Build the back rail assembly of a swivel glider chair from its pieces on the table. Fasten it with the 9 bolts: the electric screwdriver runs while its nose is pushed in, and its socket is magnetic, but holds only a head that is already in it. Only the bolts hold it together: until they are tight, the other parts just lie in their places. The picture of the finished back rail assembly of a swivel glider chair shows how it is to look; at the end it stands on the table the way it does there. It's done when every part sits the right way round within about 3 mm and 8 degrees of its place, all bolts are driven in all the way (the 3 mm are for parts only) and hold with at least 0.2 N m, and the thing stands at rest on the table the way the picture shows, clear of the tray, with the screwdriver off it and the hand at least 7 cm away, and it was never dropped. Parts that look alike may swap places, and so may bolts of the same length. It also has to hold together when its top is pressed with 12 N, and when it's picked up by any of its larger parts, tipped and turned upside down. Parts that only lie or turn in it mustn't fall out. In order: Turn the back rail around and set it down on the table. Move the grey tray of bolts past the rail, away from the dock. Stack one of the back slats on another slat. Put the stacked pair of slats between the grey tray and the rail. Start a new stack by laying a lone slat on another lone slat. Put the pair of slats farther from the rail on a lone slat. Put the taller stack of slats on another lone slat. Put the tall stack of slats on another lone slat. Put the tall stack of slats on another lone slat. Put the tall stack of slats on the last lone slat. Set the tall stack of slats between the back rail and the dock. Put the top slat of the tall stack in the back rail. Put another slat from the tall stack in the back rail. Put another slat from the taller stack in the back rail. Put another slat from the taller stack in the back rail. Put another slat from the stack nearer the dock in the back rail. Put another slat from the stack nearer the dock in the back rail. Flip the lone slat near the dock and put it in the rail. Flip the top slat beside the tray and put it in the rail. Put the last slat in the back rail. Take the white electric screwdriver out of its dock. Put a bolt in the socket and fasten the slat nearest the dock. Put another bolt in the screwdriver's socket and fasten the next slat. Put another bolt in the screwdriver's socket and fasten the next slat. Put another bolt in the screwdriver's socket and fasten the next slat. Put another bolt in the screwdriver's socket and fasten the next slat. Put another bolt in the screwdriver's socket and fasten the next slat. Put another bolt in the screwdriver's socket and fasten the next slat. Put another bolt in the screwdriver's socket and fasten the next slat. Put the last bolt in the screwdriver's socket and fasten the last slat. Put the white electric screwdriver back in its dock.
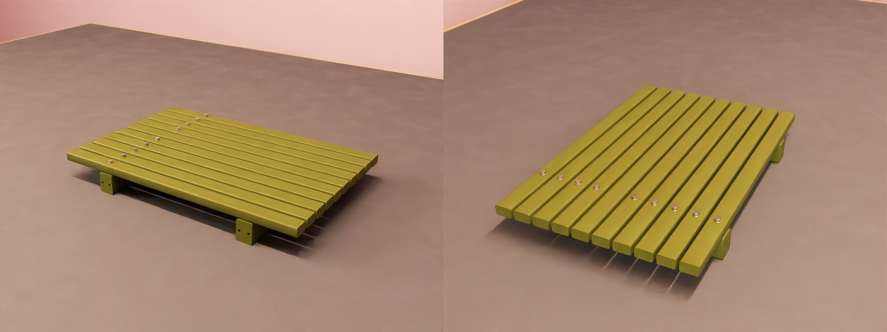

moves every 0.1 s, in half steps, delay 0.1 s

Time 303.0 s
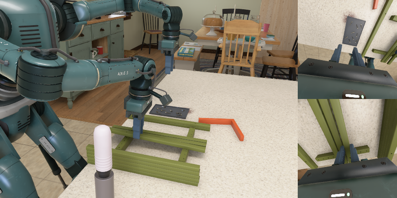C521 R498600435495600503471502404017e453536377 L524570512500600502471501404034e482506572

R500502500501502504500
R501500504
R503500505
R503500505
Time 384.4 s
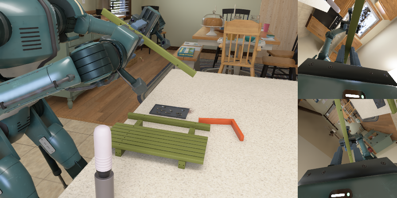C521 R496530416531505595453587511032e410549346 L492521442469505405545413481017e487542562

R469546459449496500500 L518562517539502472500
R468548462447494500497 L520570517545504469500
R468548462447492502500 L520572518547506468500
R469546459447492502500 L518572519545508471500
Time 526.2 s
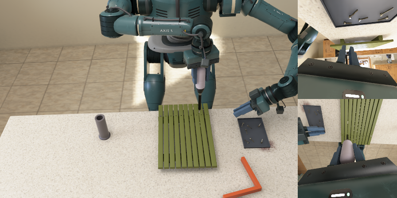C544 R525685471502600501402502478034e456633492 L562725467424565504473474407012e636683533

R391500504500524500500 L535500482476526444500
R392500502500524502500 L537496483480528442500
R408504502502520502500e420500526 L537496483484530443500
R432510503502516500500 L537498483486532445500
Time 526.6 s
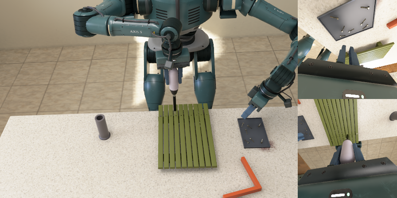C544 R501686472502600500400502497034e433633496 L570725463460591503444478420012e635678526

R462512503 L535504484490532447500
R484510501500504502500 L531510486493528451500
R498506500 L523520492498518468500
R502504500500500500500 L512528497499510484500
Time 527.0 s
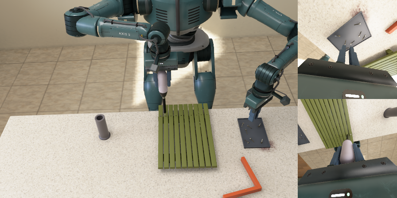C544 R494689472502600501400502503034e424634499 L577727460496600501423498436012e630676517

L504522500
R500500502
L500502500500500500500
R502498500
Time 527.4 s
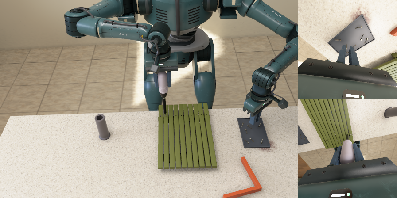C544 R494690472502600501400502502034e424635499 L578731460501600501421501438012e628677516

hold
hold
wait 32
R500500504 L498514504
R501504508 L493530508
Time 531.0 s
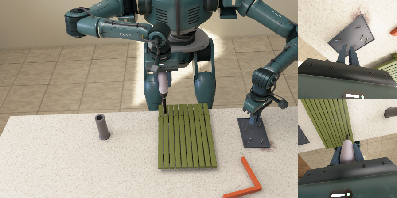C544 R494689472502600501400502502034e424635499 L578731460501600501421501438012e628677516

R501506510 L493538508
R501506510 L496538506500498500500e498508502
R502504506 L498530504
R500502502 L500516502
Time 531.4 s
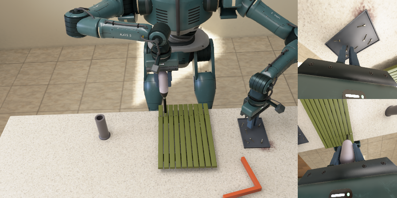C544 R494691474502600501400502502034e424635499 L577739461501600501422501438012e628679517

L500508502
R500500500 L500504500
R500502500 L500504498
hold
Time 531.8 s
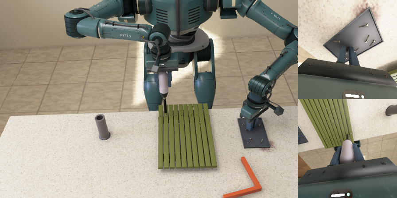C544 R494692474502600501400502502034e424635499 L577741462501600501422501438012e627680517

L498502500
hold
hold
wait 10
R502502500
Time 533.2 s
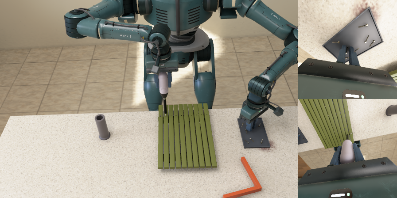C544 R494692474502600501400502502034e424636499 L577742461501600501422501438012e627680517

R502506500
R500506500
hold
hold
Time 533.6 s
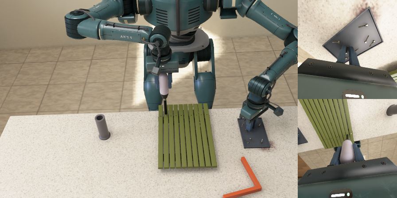C544 R495693474502600501400502502034e424636499 L577742461501600501422501438012e627680517

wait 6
L500502500500500500488
R500500500
R500502500
R498504500
R498504502 L500500500
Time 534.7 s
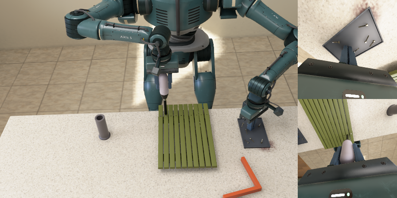C544 R494694474502600501400502502034e424637499 L577742461501600501422501438002e627680517

L500496500
R500502500 L500486500
L500466500
R500502500 L500452500
